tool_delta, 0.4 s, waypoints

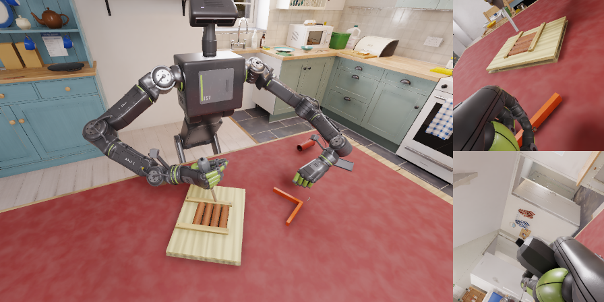R 0 412 520, 84 -28 46, 47 -3 -88, 0, tips 15 51 122, 16 60 124, 6 43 78, -10 38 74, -22 35 71. L 320 623 635, -16 99 5, 85 11 51, 0, tips 18 -40 106, 19 -53 107, 6 -45 63, -10 -43 56, -22 -41 51. Base. Camera 681, 2 58 81, 100 -3 0

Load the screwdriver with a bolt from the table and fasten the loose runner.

R507593528479521499501t502513494i502489496m500499495r500503491l501504489 L476462496517513474501t501493496i501507496m500500500r500500500l500500500 B500500500
